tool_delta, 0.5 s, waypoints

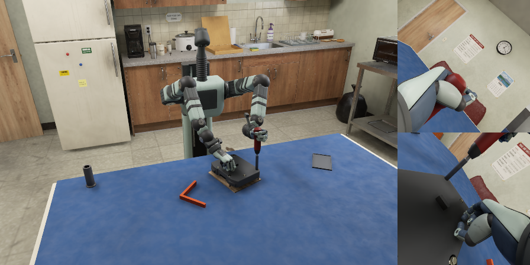R 124 796 1174, 17 97 -18, 69 -24 -68, 0, tips 15 30 90, 16 49 92, 5 37 62, -8 34 55. L 237 588 1148, -49 -26 -83, -87 10 48, 0, tips 19 -22 102, 17 -28 99, 5 -39 71, -9 -36 66. Base. Camera 1615, -1 44 90, 100 3 0

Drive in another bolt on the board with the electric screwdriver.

R500500502500500500501t500499500i500500500m500500499r500500500 L494500498500500500501t498479494i505520483m501503491r500503489 B500500500
